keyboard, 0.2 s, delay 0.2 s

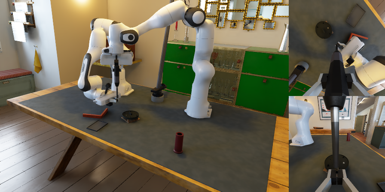R -179 528 1307, 84 0 -55, -55 0 -84, 2. L -169 315 1304, -1 100 0, -99 -1 -12, 32. Camera 633, 1 35 94, 100 -3 0

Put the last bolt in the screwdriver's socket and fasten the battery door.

R> d1 x2 L> x32
